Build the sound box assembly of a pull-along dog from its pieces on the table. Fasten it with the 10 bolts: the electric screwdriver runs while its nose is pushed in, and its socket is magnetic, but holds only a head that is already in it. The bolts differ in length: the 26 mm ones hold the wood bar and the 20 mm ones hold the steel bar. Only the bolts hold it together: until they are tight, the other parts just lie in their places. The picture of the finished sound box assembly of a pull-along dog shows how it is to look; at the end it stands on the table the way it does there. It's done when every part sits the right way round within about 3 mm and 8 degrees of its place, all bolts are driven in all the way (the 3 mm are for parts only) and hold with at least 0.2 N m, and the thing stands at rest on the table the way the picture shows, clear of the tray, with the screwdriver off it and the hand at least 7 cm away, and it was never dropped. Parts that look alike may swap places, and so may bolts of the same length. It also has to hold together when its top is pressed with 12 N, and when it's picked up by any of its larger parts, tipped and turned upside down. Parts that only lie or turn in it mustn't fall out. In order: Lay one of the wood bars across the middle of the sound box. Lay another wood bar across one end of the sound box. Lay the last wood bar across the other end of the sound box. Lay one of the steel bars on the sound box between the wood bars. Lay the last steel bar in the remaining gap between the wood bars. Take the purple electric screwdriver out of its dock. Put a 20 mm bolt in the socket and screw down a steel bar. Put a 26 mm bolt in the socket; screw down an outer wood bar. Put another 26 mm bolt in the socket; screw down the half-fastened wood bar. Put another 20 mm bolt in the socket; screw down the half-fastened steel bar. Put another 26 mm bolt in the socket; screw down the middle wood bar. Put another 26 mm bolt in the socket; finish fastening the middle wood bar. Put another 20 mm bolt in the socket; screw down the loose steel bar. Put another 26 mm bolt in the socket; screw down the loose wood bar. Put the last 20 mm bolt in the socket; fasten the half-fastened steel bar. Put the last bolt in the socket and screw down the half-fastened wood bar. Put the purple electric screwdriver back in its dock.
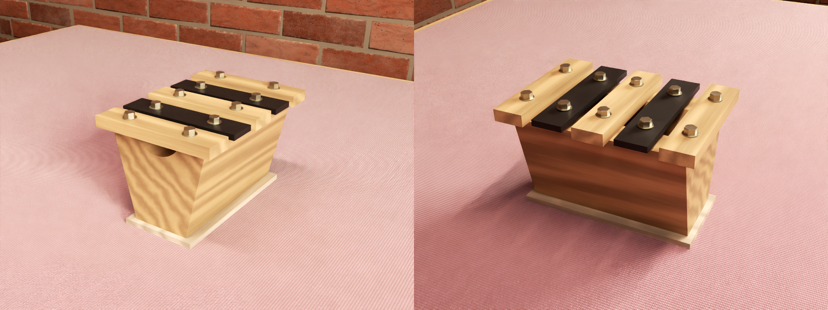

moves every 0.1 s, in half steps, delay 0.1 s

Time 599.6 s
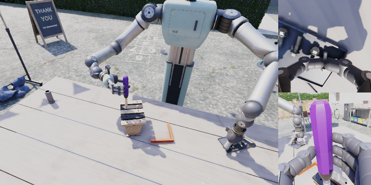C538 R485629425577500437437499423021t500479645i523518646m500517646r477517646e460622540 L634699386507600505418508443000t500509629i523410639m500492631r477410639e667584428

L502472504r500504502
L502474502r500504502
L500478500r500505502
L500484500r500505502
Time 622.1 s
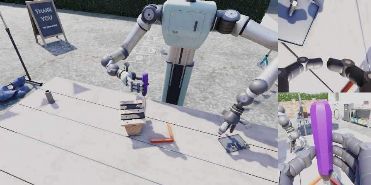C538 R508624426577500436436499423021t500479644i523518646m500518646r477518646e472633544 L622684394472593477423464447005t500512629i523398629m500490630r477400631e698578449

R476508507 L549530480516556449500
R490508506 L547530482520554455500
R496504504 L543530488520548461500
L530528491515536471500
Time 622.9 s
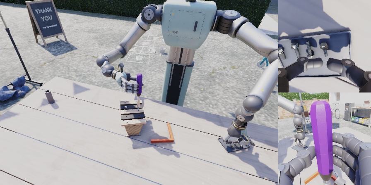C538 R502627427577500436437499423021t500479644i523518646m500518646r477518646e469631545 L638696389513599501401513499005t500512629i523398629m500490630r477399631e673582430

R502498502
L500500502
hold
hold
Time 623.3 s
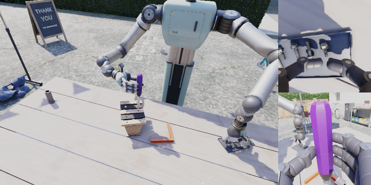C538 R502627427577500436437499423021t500479644i523518646m500518646r477518646e469631545 L638696389513599501401513499005t500512629i523398629m500490630r477399631e672582430

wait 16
R500504502
R502510502
R502512502
R500510504
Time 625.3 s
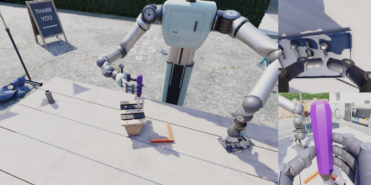C538 R503628427577500437437499423021t500479644i523518646m500518646r477518646e469631545 L638696389513599501401513499005t500512629i523398629m500490630r477399631e672582430

R500512504
R500514502
R502514502
R502514502
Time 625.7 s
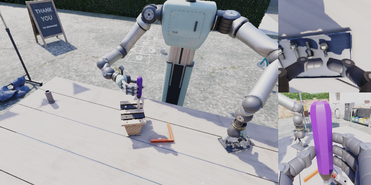C538 R502631427577500436437499423021t500479644i523518646m500518646r477518646e469631545 L638696389513599501401513499005t500512629i523398629m500490630r477399631e672582430

R500516502
R500516502
R502516504
hold
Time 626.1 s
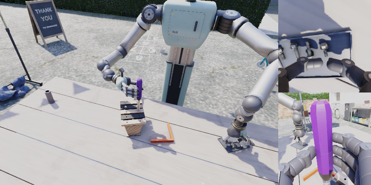C538 R503634427577500437437498423021t500479644i523518646m500518646r477517646e469631545 L638696389513599501401513499005t500512629i523398629m500490630r477399631e672582430

hold
hold
R498510502
hold
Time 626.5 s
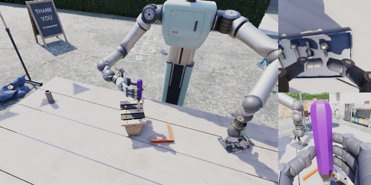C538 R503635427577500436436498423021t500479644i523518646m500518646r477518646e469631545 L638696389513599501401513499005t500512629i523398629m500490630r477399631e672582430

hold
R502508502
R504508504
hold
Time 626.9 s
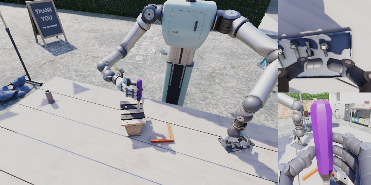C538 R502635427577500436436498423021t500479645i523518646m500518646r477517646e469631544 L638696389513599501401513499005t500512629i523398629m500490630r477399631e672582430

R500510504
hold
hold
hold
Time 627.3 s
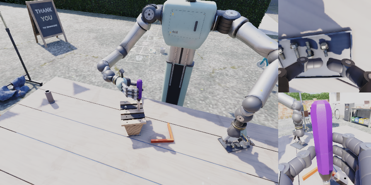C538 R503635427577500436436498423021t500479644i523518646m500518646r477517646e469631544 L638696389513599501401513499005t500512629i523398629m500490630r477399631e672582430

hold
hold
R500510504
hold
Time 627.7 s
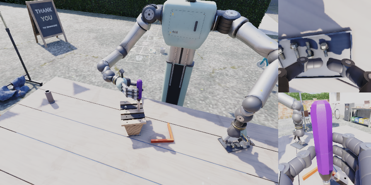C538 R503635427577500436436498423021t500479644i523518646m500518646r477517646e469631544 L638696389513599501401513499005t500512629i523398629m500490630r477399631e672582430

hold
R502508504
hold
hold
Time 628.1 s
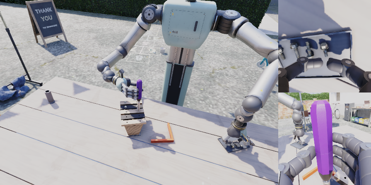C538 R502636427577500436436498423021t500479644i523518646m500518646r477517646e469631545 L638696389513599501401513499005t500512629i523398629m500490630r477399631e672582430

R500510504
hold
hold
R502508502
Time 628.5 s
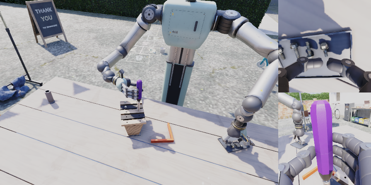C538 R502636427577500436436498423021t500479644i523518646m500518646r477517646e469631545 L638696389513599501401513499005t500512629i523398629m500490630r477399631e672582430

Rt500529486i500481492m500481492r500480491
R498510502t500527487i500479491m500479491
Rm500480492
Rt500529486i500481493m500481493r500481492
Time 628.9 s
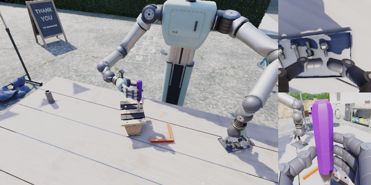C538 R503636427577500437437498423021t500480644i523519646m500518646r477518646e469631544 L638696389513599501401513499005t500512629i523398629m500490630r477399631e672582430

Rm500482493
hold
hold
hold
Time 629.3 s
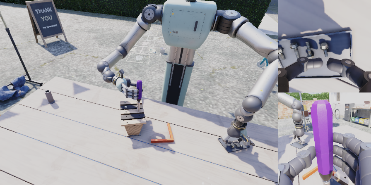C538 R502636427577499437437498423021t500479644i523519646m500518646r477518646e469631544 L638696389513599501401513499005t500512629i523398629m500490630r477399631e672582430

hold
hold
hold
hold
hold
hold
hold
hold
hold
hold
hold
hold
hold
hold
hold
hold
hold
hold
hold
hold
hold
hold
hold
hold
hold
hold
hold
Ri500481492
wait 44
Rt500529486
hold
hold
hold
hold
hold
hold
hold
hold
hold
hold
hold
hold
hold
hold
hold
hold
hold
hold
hold
hold
Rt500529487
hold
hold
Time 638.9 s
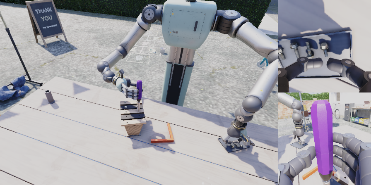C538 R502636427577499436437498423021t500479644i523518646m500518646r477518646e470631544 L638696389513599501401513499005t500512629i523398629m500490630r477399631e672582430

Rt500530486
R502508504
hold
hold
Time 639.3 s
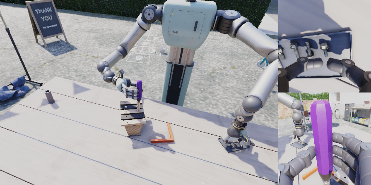C538 R502636427577500436436498423021t500479645i523518646m500518646r477517646e469631544 L638696389513599501401513499005t500512629i523398629m500490630r477399631e672582430

hold
hold
hold
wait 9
R502504504 L502500496
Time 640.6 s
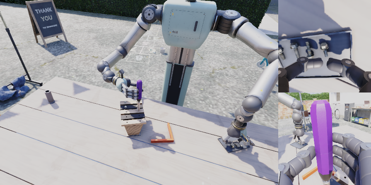C538 R502636427577500436436498423021t500479645i523518646m500518646r477517646e470631544 L638696389513599501401513499005t500512629i523398629m500490630r477399631e672582430

R502496504 L504504492500500498500
R502486504 L504508492
R502478502 L502510494
R500468504 L502512498498500500500
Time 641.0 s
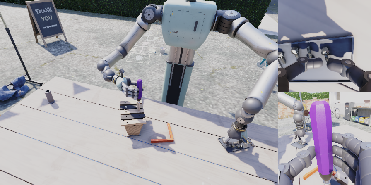C538 R503635427577501437437499423021t500479645i523518645m500518646r477518646e469631545 L639698387514599501401514499005t500512629i523398629m500490630r477399631e671583429

R500466506 L502510504
R500478506 L502508504
R500488502 L500508502
R500494500
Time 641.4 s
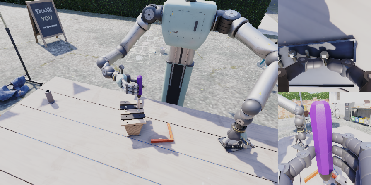C538 R502629427577500437437499423021t500479645i523518645m500517646r477517646e469631545 L639700387514599500401514499005t500512629i523398629m500490630r477399631e670584429

L500502502
Lr500498498
Lt500497500m500503500
Lt500495500m500505500
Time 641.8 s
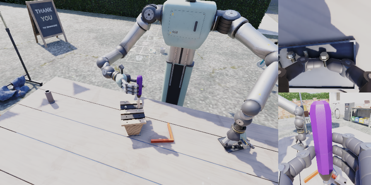C538 R502629427577500437437499423021t500479645i523518645m500517646r477517646e469631545 L639701387514599500401514499004t500512629i523398629m500490630r477400631e670584429

hold
Lt500497498i500501501m500506497r500498498
Lt500491493i500505504m500517488r500501500
Lt500485487i500506505m500525478r500503503
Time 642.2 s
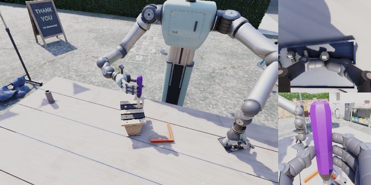C538 R502629427577500436437499423021t500479645i523518645m500517646r477517646e469631545 L639701387514599500401514499000t500510629i523398630m500492631r477401632e670584429

Lt500483486i500506505m500526477r500505504
Lt500482487i500506505m500527478r500505504
L502498502t500483488i500506505r500505504
L500494502i500507505r500504503
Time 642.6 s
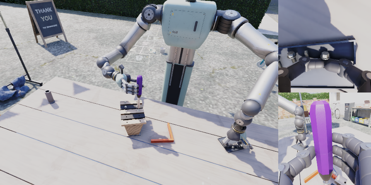C538 R502629427577500437437499423021t500479645i523518645m500517646r477517646e469631545 L639701387514599500401514499000t500508628i523405636m500493630r477407637e670584429

L500488502i500506504r500503502
L500480502i500503502
L502474502i500503502
L500472502i500503502m500527477r500502501
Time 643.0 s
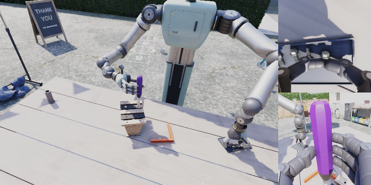C538 R502629427577500437437499423021t500479645i523518645m500517646r477517646e469631545 L639698387514599500401514498000t500508628i523411640m500493630r477411640e671583430

L500472500
L500478500r500503501
L500486500r500503502
Lr500504502
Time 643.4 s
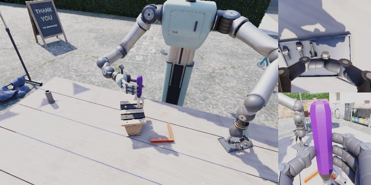C538 R502629427577500437437499423021t500479645i523518645m500517646r477517646e469631545 L639693387514599500401514499000t500508628i523414642m500493630r477414641e672581430

Ri500483493 Lr500505502
Rt500531485 Lr500502501
Lr500503501
Lr500504502
Lr500503501
Lr500503501
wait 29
Ri500483494
hold
hold
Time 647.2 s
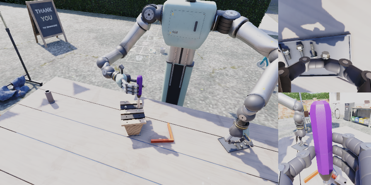C538 R502629427577500436437499423021t500479645i523518646m500517646r477517646e469631545 L639693387514599500401514499000t500508628i523414642m500493630r477423645e672580430

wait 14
Rm500483494r500482493
hold
hold
hold
hold
hold
hold
hold
hold
Lm500527476
hold
hold
hold
hold
R508494500 L498496504498494502500
R524488495 L494490506496486504500
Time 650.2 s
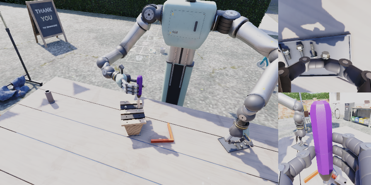C538 R503629427577500436436499423021t500479645i523518646m500518646r477517646e469631545 L639692387514599500401514498000t500508628i523414642m500493630r477423645e672580430

R544480490498502500500 L490484508494474508500e514490507
R563472485498506500500 L484476507489460514500
R579472481500506500500 L482472509487452515500
R589474478500506500500 L479472513487446517500
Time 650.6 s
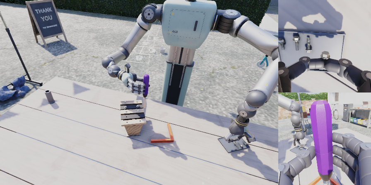C538 R513625424576500434434498424021t500479645i523518646m500518646r477517646e473633544 L635689388507600496404506474000t500508628i523414642m500493630r477423645e677579432

R591478476500508500500 L477470511489444520500
R591486476500508500500 L478468509491444522500
R593494474500508500500 L476470507493442524500
R595500472500508500500 L476472507495444524500
